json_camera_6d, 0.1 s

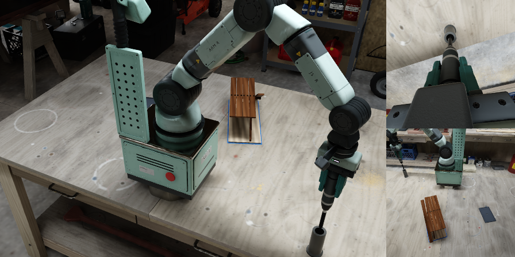R 356 155 1062, -1 82 57, 82 33 -47, 31. Camera 1003, -1 -81 -58
{"arm": {"position": [0.356, 0.155, 1.062], "rotation": [0.576, -0.458, 0.676, 0.817, 0.332, -0.472], "gripper": 0.031}}

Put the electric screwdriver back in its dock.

{"arm": {"position": [0.355, 0.160, 1.067], "rotation": [0.577, -0.458, 0.676, 0.817, 0.332, -0.472], "gripper": 0.000}}
